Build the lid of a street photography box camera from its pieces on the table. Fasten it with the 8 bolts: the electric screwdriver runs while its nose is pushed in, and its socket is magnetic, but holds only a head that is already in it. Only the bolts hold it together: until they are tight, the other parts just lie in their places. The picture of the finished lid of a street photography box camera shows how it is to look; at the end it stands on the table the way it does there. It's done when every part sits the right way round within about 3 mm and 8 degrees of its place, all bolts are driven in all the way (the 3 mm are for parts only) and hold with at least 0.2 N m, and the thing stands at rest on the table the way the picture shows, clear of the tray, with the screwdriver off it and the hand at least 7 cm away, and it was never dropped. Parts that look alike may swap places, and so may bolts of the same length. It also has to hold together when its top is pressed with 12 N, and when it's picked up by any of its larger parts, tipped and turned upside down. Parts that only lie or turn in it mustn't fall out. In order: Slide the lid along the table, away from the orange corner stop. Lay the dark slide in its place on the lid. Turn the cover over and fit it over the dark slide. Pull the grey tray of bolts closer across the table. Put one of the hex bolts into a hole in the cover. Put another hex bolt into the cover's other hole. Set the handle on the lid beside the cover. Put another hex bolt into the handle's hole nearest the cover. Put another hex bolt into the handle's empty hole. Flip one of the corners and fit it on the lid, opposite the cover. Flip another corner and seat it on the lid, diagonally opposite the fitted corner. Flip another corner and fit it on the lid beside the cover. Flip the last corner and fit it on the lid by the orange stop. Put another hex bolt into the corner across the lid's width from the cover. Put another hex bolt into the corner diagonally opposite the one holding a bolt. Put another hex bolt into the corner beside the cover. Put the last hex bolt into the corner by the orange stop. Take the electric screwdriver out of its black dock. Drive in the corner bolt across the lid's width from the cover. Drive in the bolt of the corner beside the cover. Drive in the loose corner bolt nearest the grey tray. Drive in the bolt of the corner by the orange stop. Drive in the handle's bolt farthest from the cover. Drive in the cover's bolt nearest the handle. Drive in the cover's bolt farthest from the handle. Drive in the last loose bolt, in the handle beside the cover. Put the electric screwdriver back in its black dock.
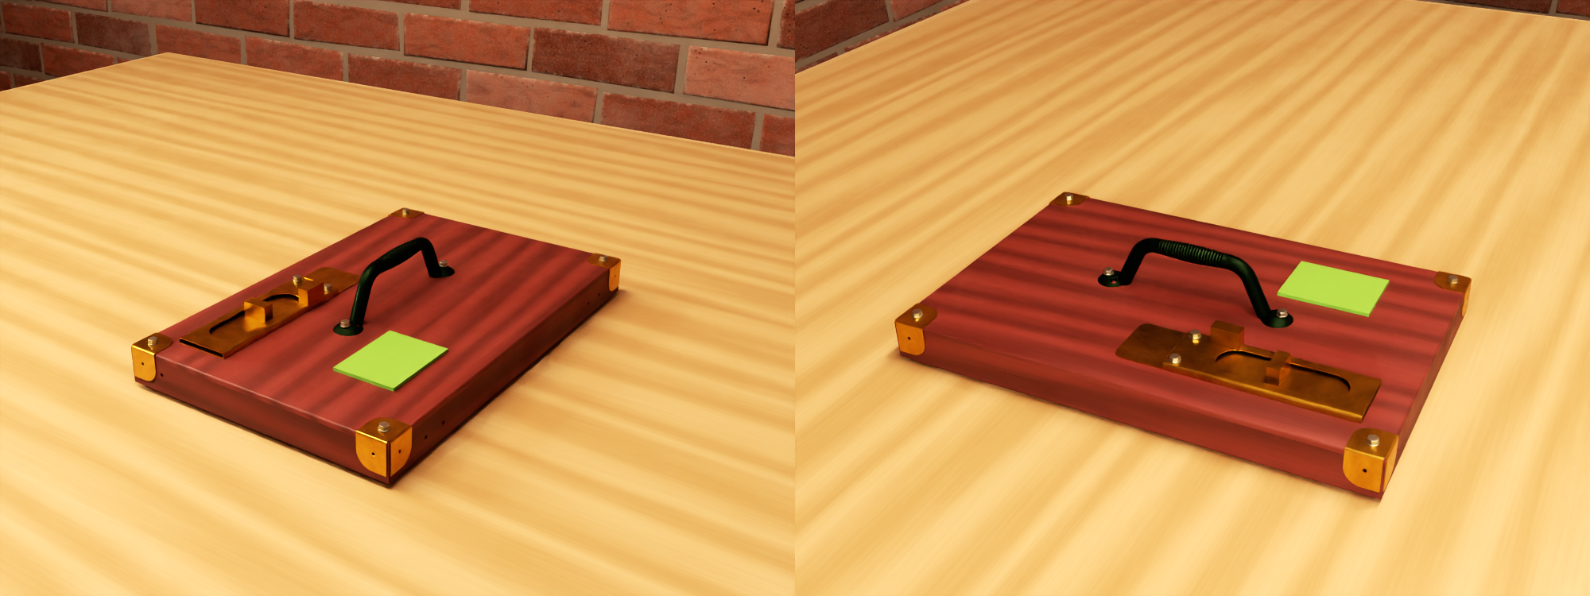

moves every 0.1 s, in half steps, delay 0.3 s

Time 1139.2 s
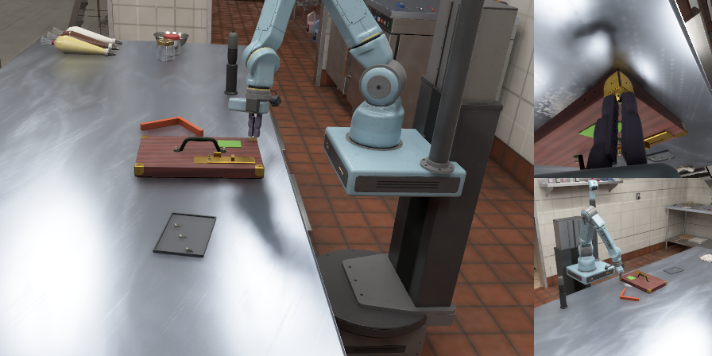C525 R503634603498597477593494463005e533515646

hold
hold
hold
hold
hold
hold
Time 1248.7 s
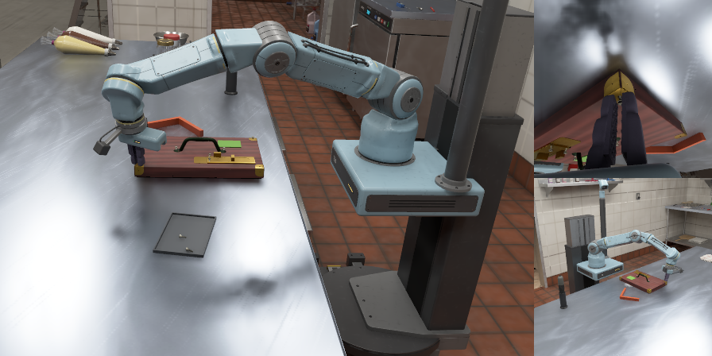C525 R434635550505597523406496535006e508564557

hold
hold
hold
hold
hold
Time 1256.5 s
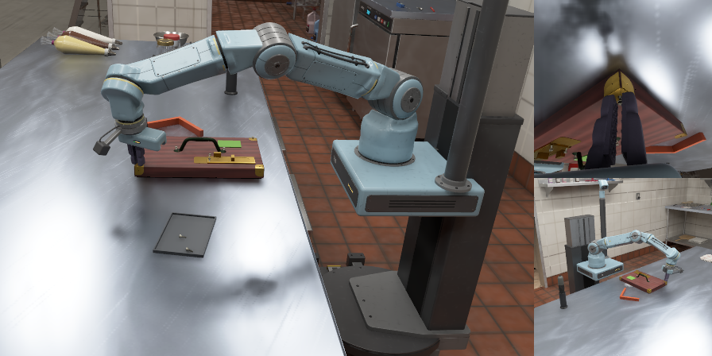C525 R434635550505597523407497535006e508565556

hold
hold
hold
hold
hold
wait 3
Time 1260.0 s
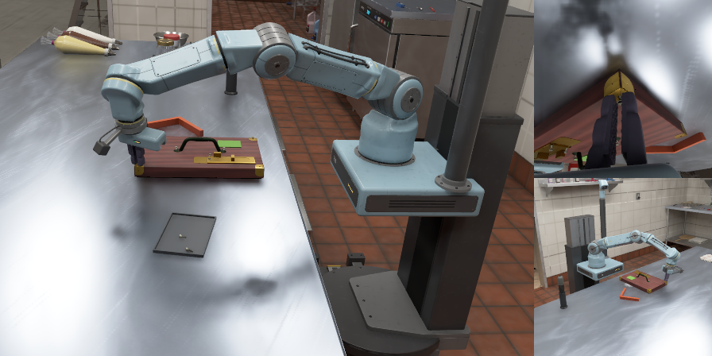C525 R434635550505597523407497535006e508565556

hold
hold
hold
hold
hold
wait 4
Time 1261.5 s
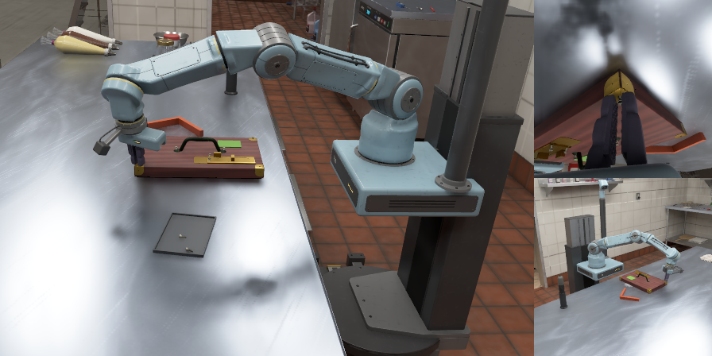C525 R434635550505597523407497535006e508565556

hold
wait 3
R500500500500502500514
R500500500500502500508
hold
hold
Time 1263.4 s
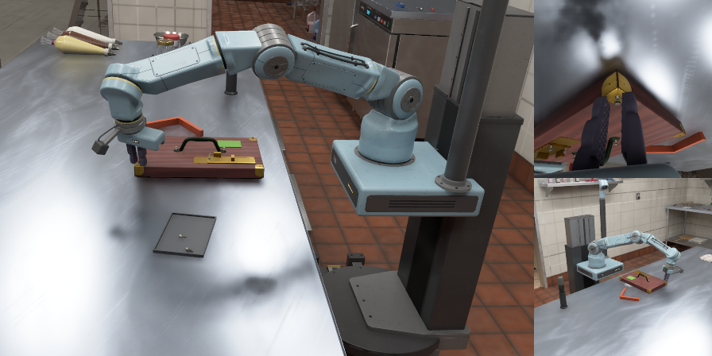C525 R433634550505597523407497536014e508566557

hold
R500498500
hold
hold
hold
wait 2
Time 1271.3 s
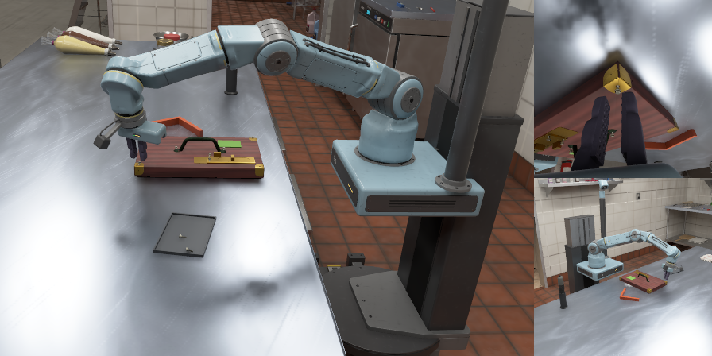C525 R434631549504597523405497530014e509563557

R523506456494464501500
R525506453493464499500
R523504452493464499504
R523506452494464498500
R525506451493464497500
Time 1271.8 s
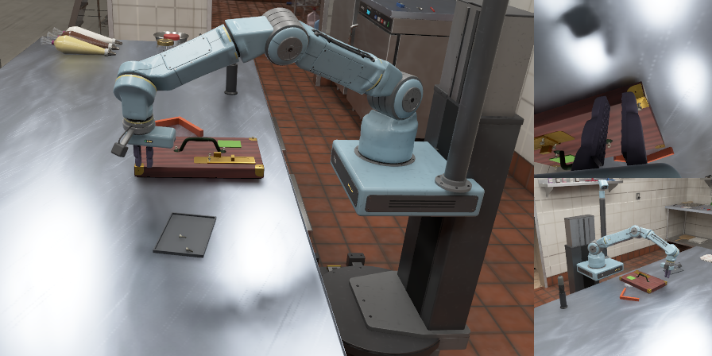C525 R439632540497598517400497500014e514556554

R523504452493464497500
R525504453494464498504
R526508452494466498500
R528506450493464497497
R526506452494464495500
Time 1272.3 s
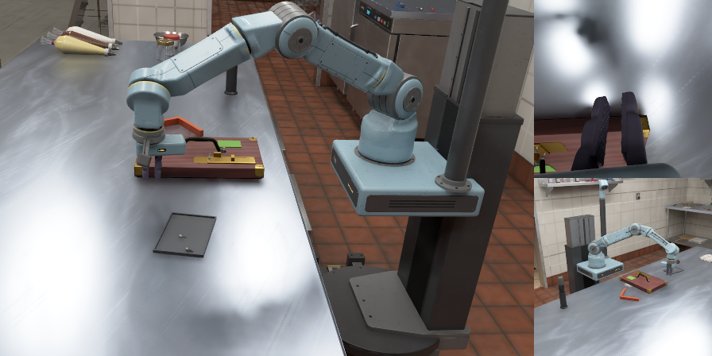C525 R445634527495599509406498466018e518552551

R525506451495464496500
R524506448497464495500
R526506446497464495500
R525508451495464493500
R526508452495464493500
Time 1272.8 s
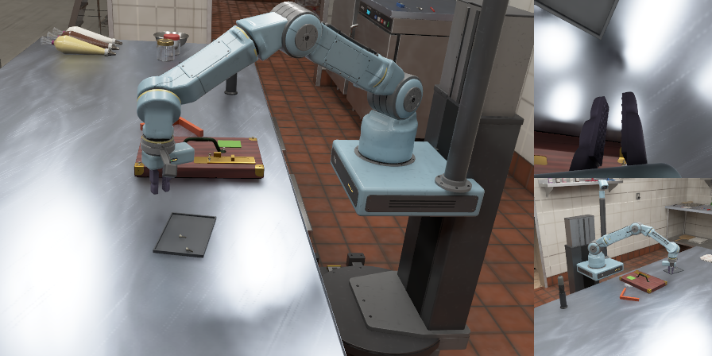C525 R452635513496600502423498437015e520552549

R525506451497464495500
R528504450497464495500
R526506452498464493500
R525506453498464493500
R524508455498464493500
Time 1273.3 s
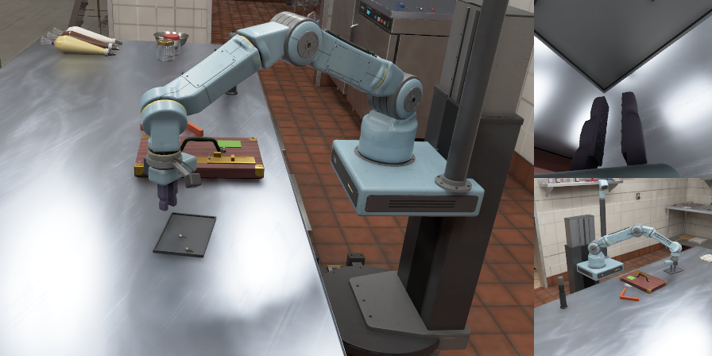C525 R459637499501600498449499414015e520556545

R521506458498466493500
R519506464499468494500
R517504470499474494500
R512502479500478497500
R507502485500482497500
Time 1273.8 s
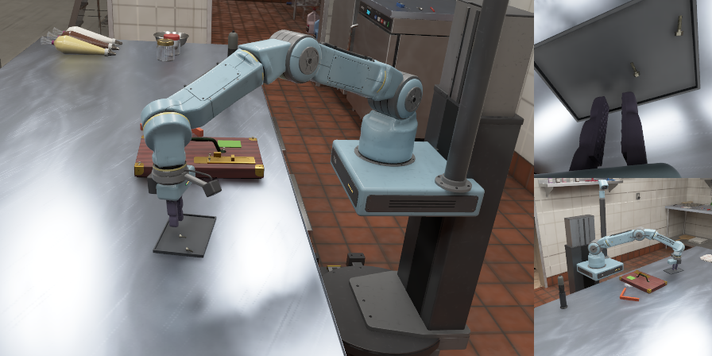C525 R466639486509600498481499402015e520565540

R506502487500486497500
R505502491500488497500
R502500494500488497500
R500498497501492498500
hold
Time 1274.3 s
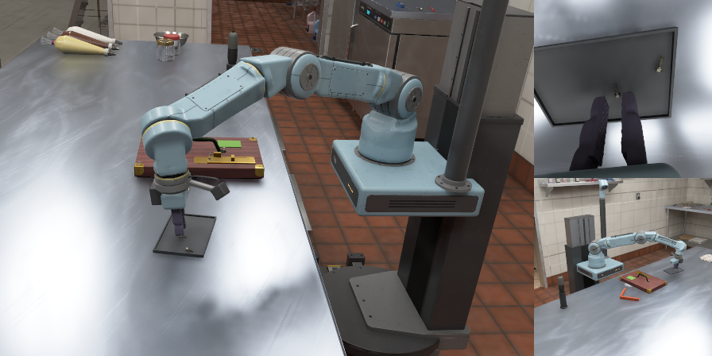C525 R469639481512599500501500400015e520572536

hold
R500500500
hold
hold
hold
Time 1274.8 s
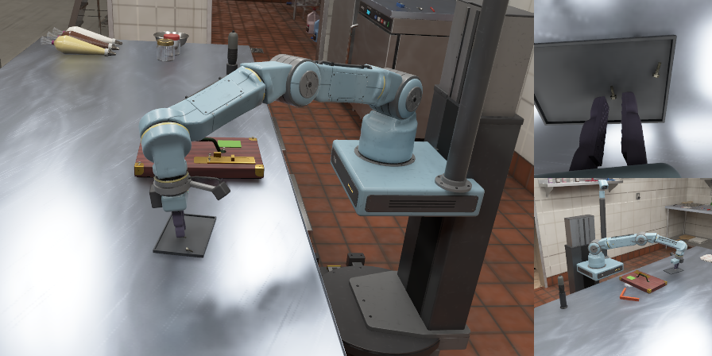C525 R470639480514599501507500400015e520575535

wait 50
R499502502500500500503
R500502503500502500500
R501502506500504500495
R501502506500506500500
R499506504500506500495
R500506503498504499500
R500506503498504499500
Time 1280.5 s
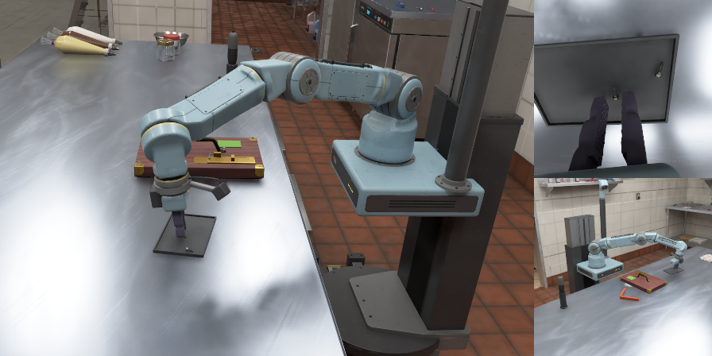C525 R470640481514599501505500400011e520574536

R500508503500502500500
R502508501
R500504500
hold
hold
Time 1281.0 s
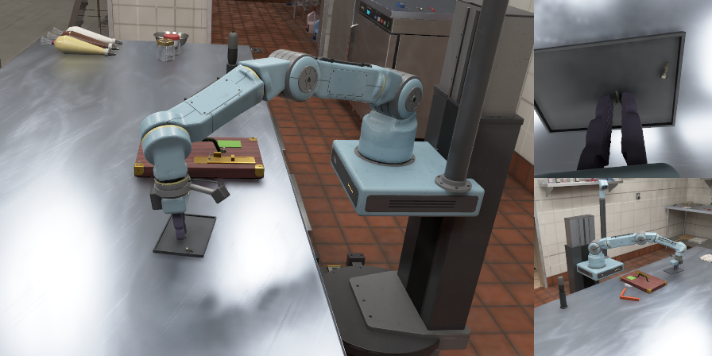C525 R470642481514599500501500400010e520573537

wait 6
R500502500
R500504500
R500506500
hold
R500500500
hold
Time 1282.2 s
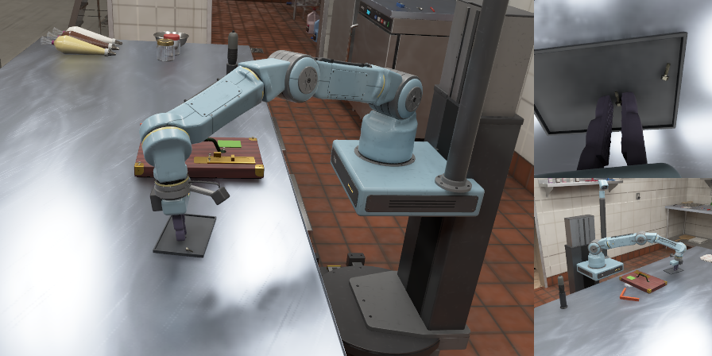C525 R470642481514599500502500400010e519573537

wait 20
R500500500500500500489
hold
hold
hold
hold
hold
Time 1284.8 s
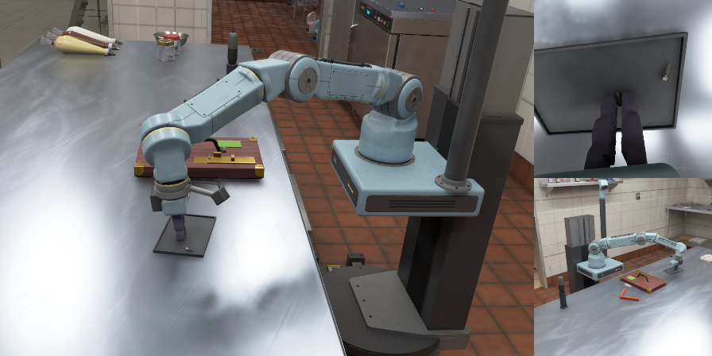C525 R470643481514599500502500400006e519573537

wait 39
R500492500
R500478500
R500474500500506500500
R500482500500516500500
R500492500500526500500
R497494500500534500500
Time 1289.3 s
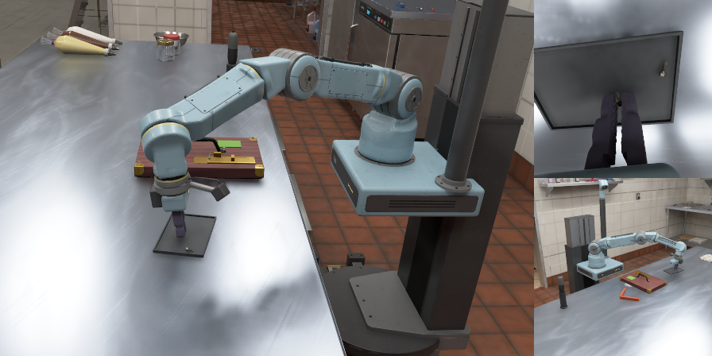C525 R470640481514599500501500400006e520572537

R497496500500536500500
R500496500500536500500
R500498500500536500500
R500500500500534500500
R499500502500530500500
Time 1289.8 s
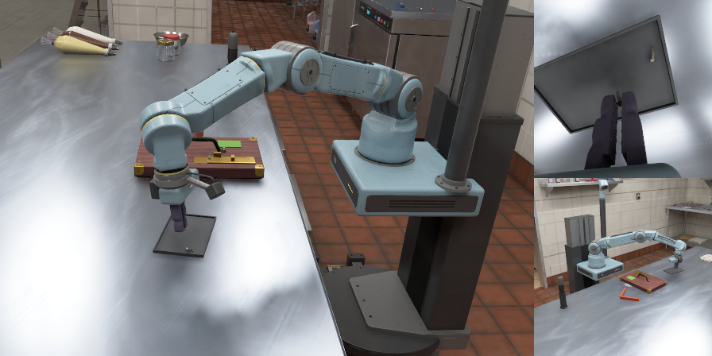C525 R469637481513599496473500404006e520569538

R499498502500526500500
R500500500500522500500
R500502500500520500500
R498500499500518500500
R500502500500516500500
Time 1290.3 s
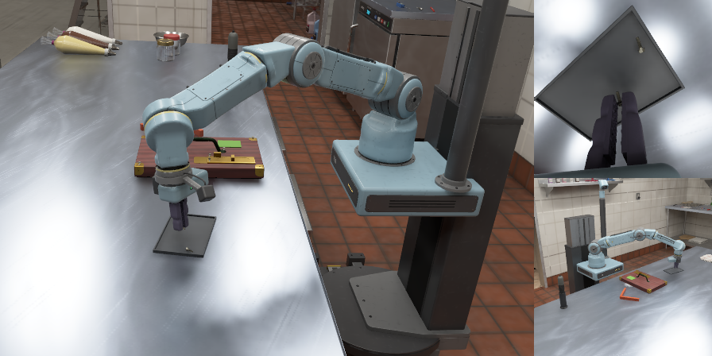C525 R469637482512599492446500416006e521565538

R500502500500516500500
R499500502500518500500
R497500500500516500500
R500502500500516500500
R500502500500516500500
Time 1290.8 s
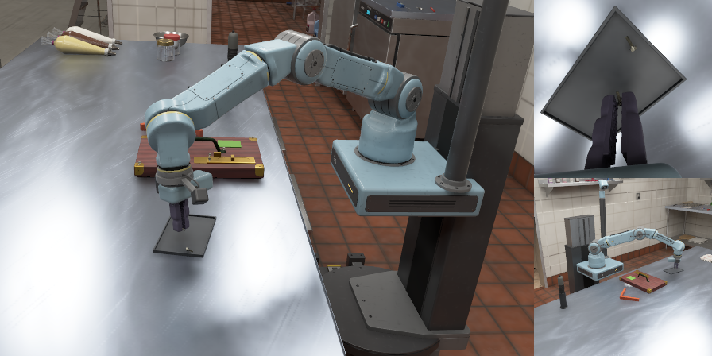C525 R469637482510599491433500426006e522564538

R499502502500516500500
R497502500500516500500
R500502500500516500500
R501504498500514500500
R500504500500514500500
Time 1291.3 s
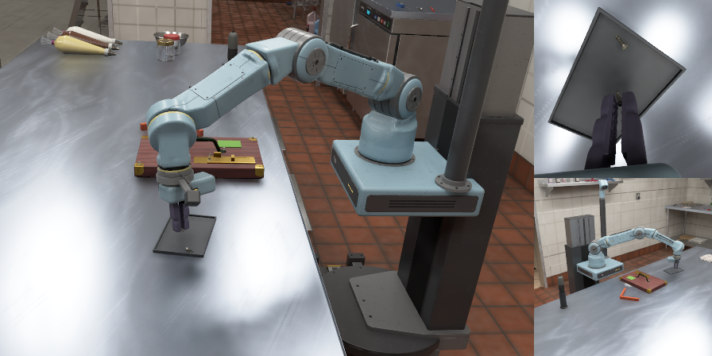C525 R469638482509599489422500437006e523562538

R498508499500512500500
R500510500500508500500
R501512498
hold
hold
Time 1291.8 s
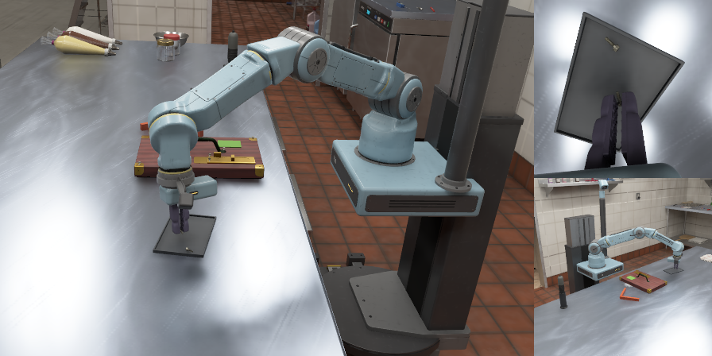C525 R468639481507599488415500448006e524562537

hold
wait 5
R500504500
R502510501
R502510501
hold
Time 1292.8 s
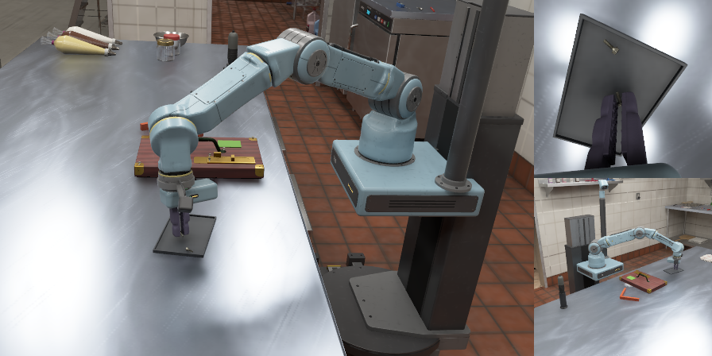C525 R469640481507599488414500448006e524563537

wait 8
R498502499
R498504499
R500504500
R500502500
R500504500
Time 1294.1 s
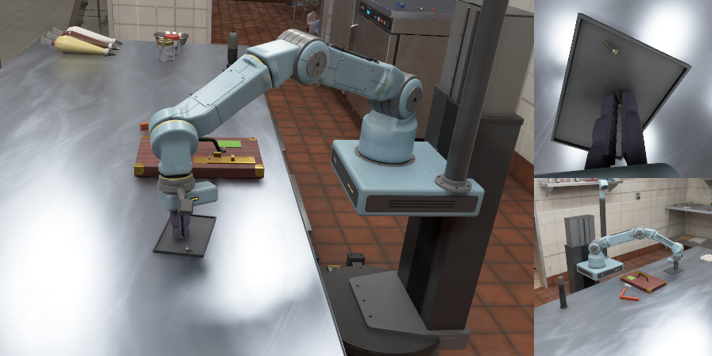C525 R469642481507599488414500449006e523563537

hold
R500500500
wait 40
R500500500500500500514
R500500500500500500505
hold
hold
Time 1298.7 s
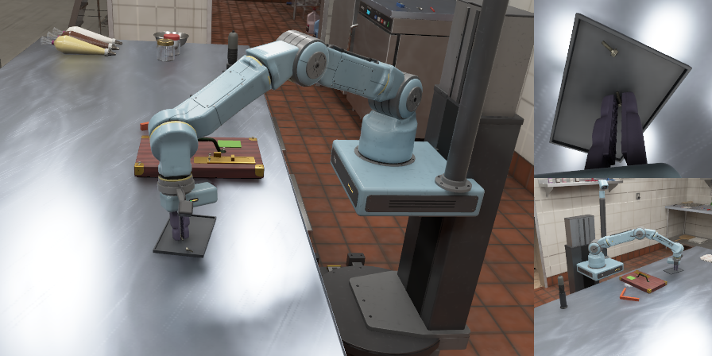C525 R469643481507599488414500449006e523564537

R498498499
hold
hold
hold
hold
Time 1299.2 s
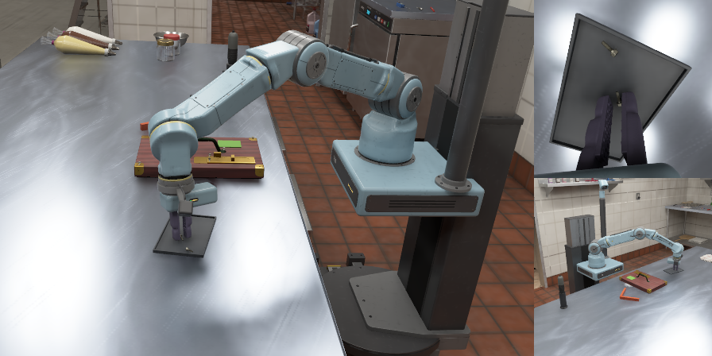C525 R468642481507599488414500449011e523564537

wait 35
R500498500
R500492500498500499500
R500488500494500498500
R499492502489500494500
R499496502486500491500
R499498502482500488500
R498496499477500487506
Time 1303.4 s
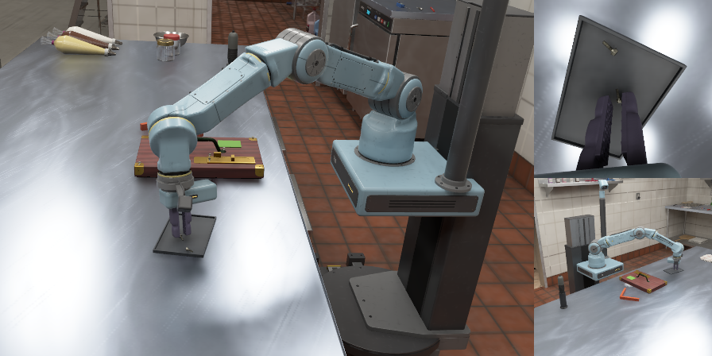C525 R468641481509598485414500448011e523563538

R496498499474500484500
R498498499471500482500
R497496500473500483500
R497494500476500485500
R498496499480500489500
